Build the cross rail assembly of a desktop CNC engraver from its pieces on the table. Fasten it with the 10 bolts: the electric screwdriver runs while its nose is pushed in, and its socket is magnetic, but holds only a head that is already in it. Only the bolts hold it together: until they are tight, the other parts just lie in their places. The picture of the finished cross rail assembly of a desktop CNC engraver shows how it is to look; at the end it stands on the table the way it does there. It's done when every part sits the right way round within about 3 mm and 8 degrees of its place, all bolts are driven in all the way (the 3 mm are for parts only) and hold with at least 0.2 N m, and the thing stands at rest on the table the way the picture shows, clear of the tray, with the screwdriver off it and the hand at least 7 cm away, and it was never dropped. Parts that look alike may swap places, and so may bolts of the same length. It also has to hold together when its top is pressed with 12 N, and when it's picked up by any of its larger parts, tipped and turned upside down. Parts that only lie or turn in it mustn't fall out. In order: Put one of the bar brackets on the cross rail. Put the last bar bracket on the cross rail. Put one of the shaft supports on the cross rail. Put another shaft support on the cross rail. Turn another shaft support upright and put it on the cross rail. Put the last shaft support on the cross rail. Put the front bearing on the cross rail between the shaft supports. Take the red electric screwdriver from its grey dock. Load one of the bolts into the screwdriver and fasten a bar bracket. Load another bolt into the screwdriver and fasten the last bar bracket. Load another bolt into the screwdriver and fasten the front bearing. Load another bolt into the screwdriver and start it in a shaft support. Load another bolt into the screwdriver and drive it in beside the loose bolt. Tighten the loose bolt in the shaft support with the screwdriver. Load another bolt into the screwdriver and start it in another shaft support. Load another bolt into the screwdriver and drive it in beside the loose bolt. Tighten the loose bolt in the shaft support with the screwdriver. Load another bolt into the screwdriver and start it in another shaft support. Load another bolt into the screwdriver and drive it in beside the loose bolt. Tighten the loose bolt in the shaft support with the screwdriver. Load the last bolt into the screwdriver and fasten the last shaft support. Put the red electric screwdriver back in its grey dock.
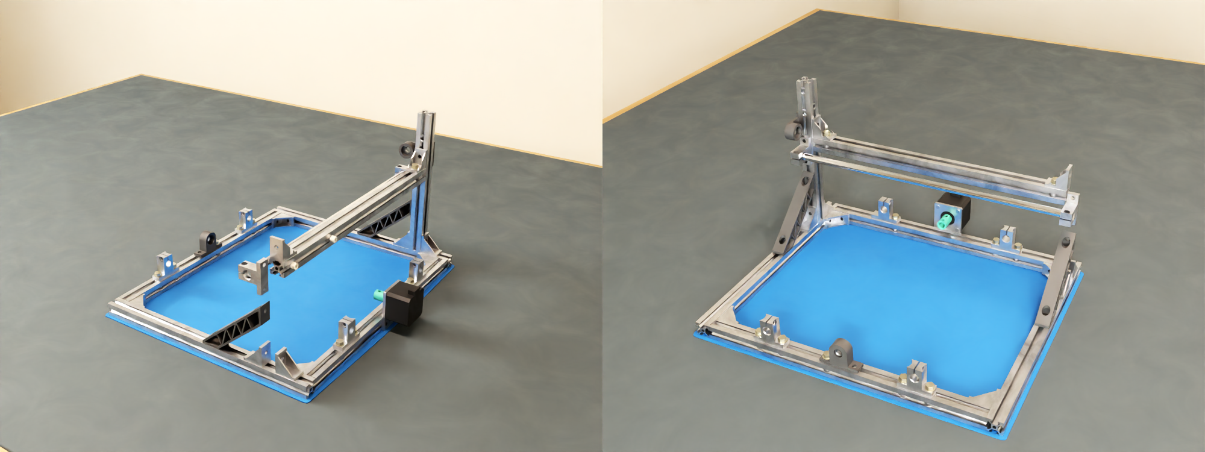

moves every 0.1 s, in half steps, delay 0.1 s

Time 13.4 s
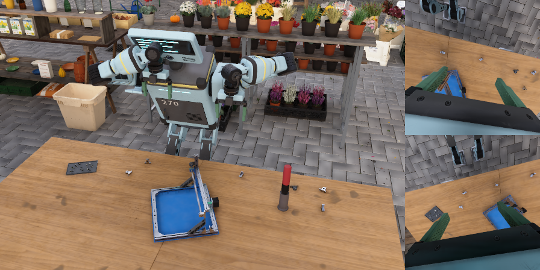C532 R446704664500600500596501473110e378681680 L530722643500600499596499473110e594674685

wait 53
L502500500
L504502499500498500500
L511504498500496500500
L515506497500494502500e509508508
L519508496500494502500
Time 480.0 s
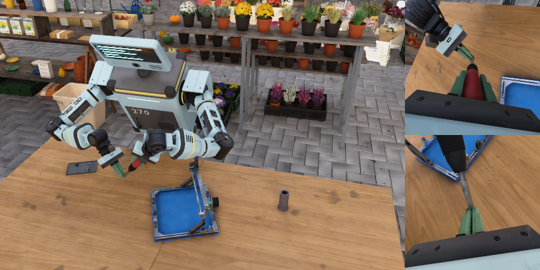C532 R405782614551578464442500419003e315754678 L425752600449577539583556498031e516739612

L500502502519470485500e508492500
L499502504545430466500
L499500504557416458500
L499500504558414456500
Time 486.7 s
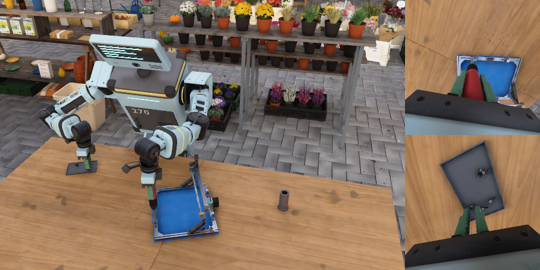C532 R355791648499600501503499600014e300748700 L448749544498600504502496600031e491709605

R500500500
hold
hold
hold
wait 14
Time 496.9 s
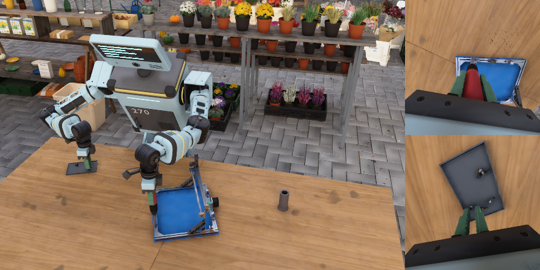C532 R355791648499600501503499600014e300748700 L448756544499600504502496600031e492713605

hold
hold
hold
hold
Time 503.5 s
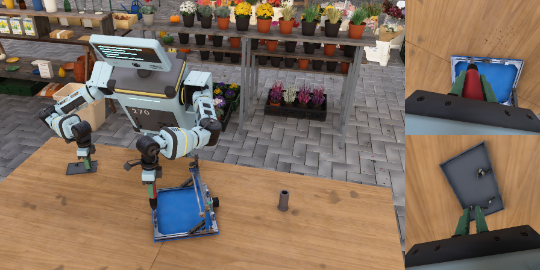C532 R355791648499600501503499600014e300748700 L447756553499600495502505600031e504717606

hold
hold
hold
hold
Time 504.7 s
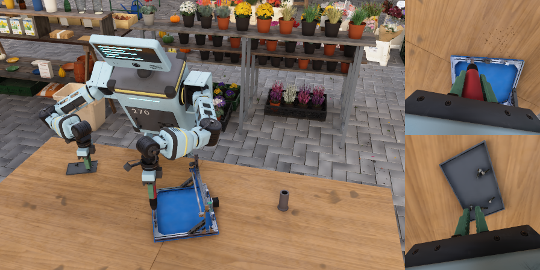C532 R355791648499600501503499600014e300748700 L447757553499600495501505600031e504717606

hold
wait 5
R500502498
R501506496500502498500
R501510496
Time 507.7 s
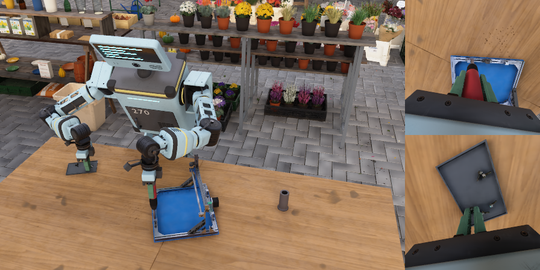C532 R352795648500600501504499600008e299748703 L447757553499600495502505600031e504717606

R487500504
R496500501500500500514
R500500498500500500505
hold
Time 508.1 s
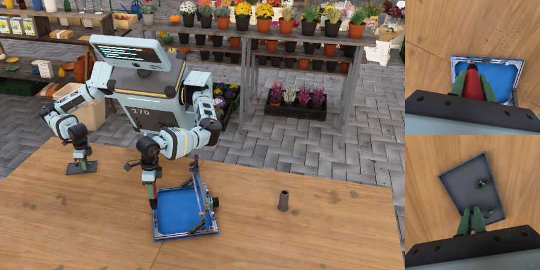C532 R350794649500600501504499600008e298747705 L447757553499600495502505600031e504717606

hold
hold
hold
hold
R502494498
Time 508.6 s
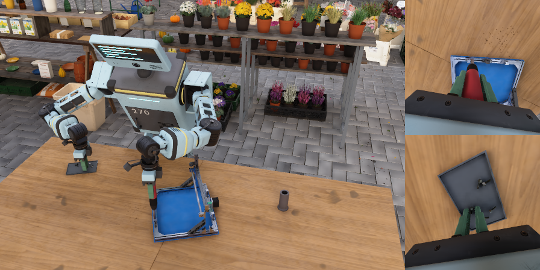C532 R350794649500600501504499600013e298747705 L447757553499600495502505600031e504717606

R504488499
R505486497
R505488497
hold
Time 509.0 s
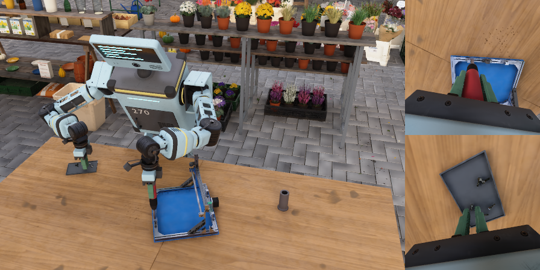C532 R351792648500600501504499600013e298747703 L447757553499600495502505600031e504717606

R502498498
hold
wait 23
R500500500500500500503
R500502498500510500500
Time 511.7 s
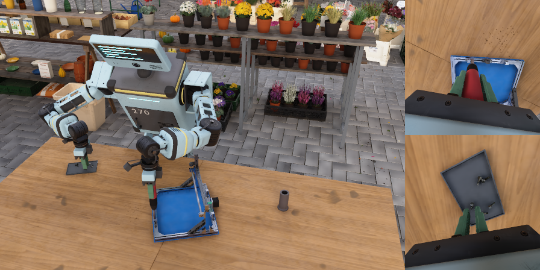C532 R351791648500600501504499600016e298747703 L447757553499600495502505600031e504717606

R501504496500524500495
R501506494500530500500
R501506496500530500500
R500506498500520500500
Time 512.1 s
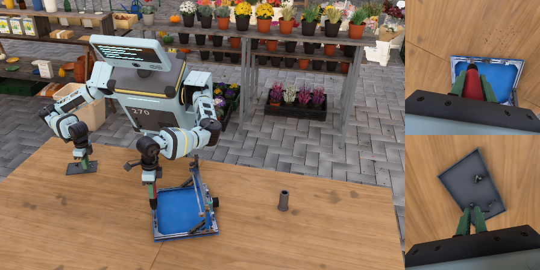C532 R351792648500600501523499597011e299748703 L447757553499600495502505600031e504717606

R500508498
R500510500
R500510500
R500510500
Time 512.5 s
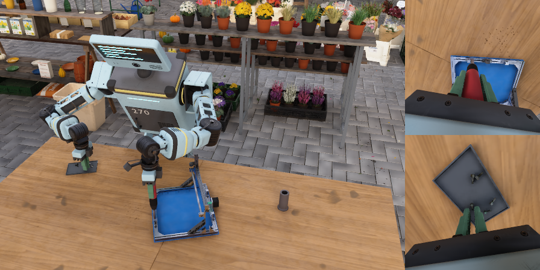C532 R351794648500600501526499596011e299749703 L447757553499600495502505600031e504717606

R500510498
R500510498
R500508498
R500500500 L500498498500500500500
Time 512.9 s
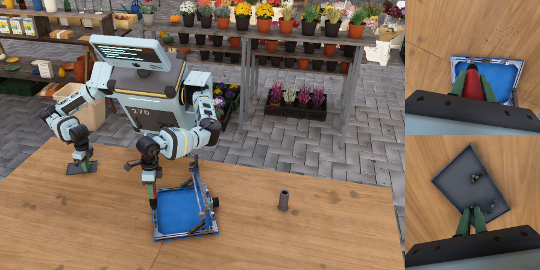C532 R351796648500600501526499597011e300750703 L447757553499600495502505600031e504717606

hold
L500504498
hold
L500504500
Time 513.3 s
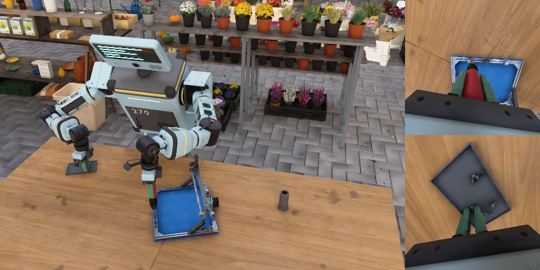C532 R351796648500600501526499597011e299750703 L447756553499600496502504600031e504716606

hold
hold
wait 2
R500500498500500500489
hold
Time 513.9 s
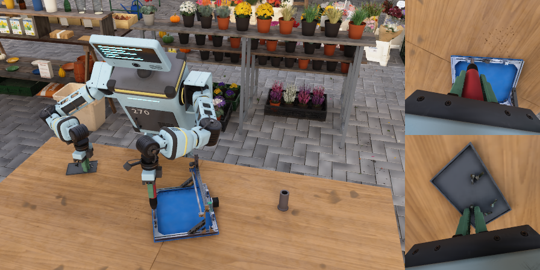C532 R351796648500600501526499597009e300750703 L447756553499600495502505600031e504716606

hold
hold
hold
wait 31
R502490498 L500498500
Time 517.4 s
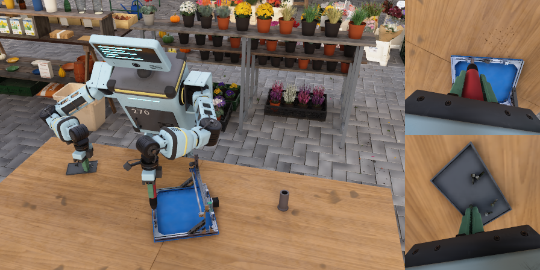C532 R351796647500600501526499597003e300750703 L447756553499600495502505600031e504716606

R509470496500498498500 L500484500
R521460488497484495500 L500470500
R535464478493460493500 L500452500
R544472472489440492500 L495450515504504503500
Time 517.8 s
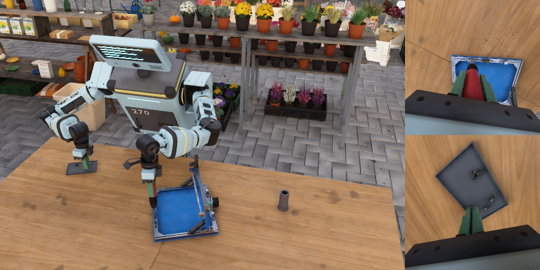C532 R356789645503600499512501599003e300749699 L447750553499600495502505600031e503714606

R547482470485434491500 L484456540508512510500
R544488474483434491500 L475466564513520519500
R540488475483432491500 L474478580519530530500
R538488475481432492500 L476490583523538539500e545530509
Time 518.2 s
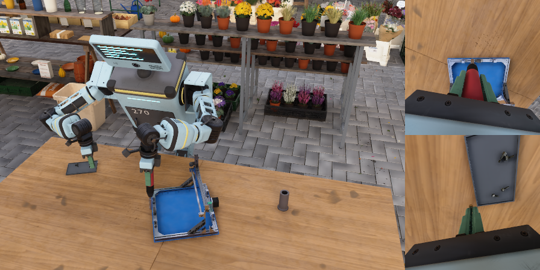C532 R364786640512599493469511594003e303749694 L443744563489599503513499599031e508715606

R538490475479434494500 L476500581524540543500
R537492477478434496500 L474508580520538545500
R537492477476434497500 L471512584517538546500
R537492477474434499500e502496488 L469514584514532543500
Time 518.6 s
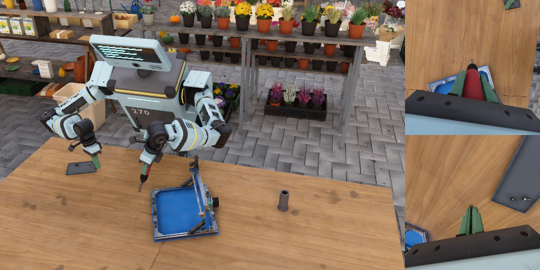C532 R372784634522597486429525565003e304749691 L437744581462589524542494590031e517725610

R535492478472436499500 L466516581511526537500
R535492478469436500500 L464518568507518528500
R535492478469438502500 L471520545503508515500
R535492478467438504500 L481518523
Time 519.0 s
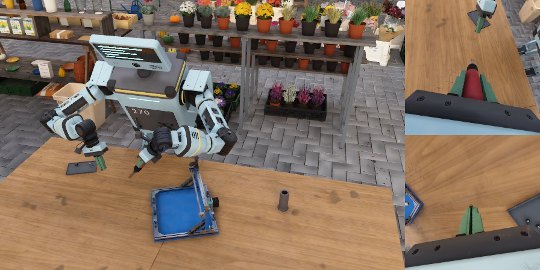C532 R380782629531593478408535518003e305749688 L430748596447577537558501582031e520735613

R535490478467438504500 L490508508
R537490477464440505500
R537492477462442507500
R541492476462442507500e507498483
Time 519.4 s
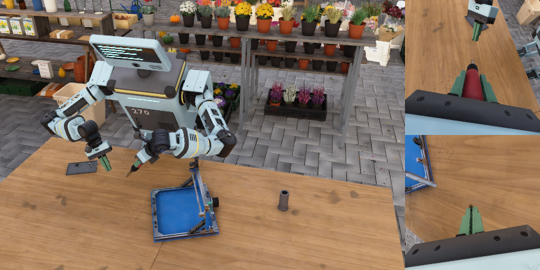C532 R388780624540587471410530467003e307750686 L428750598447576537558501581031e520736613

R544492474462442509500
R547496470460446508500 L500498500502502502500
R547502470462452509500
R542508474470464506500
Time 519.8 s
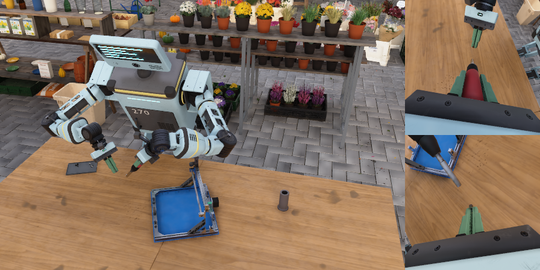C532 R398779618548580466432510428003e310750681 L428750598447576538559501581031e520736613

R533516478485482503500
R523518484496494501500
hold
hold
